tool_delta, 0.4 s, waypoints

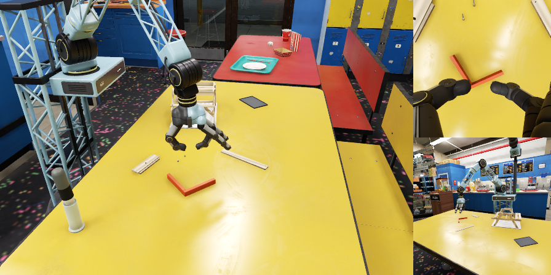R -58 590 965, 4 100 2, 99 -4 10, 33, tips 0 -31 157, 30 125 157, 0 25 160, -30 124 157. Base. Camera 729, 0 49 87, 100 1 0

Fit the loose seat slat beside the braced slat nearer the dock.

R565632558500502444495t500504501i500501500m500500500r500500500 B500500500
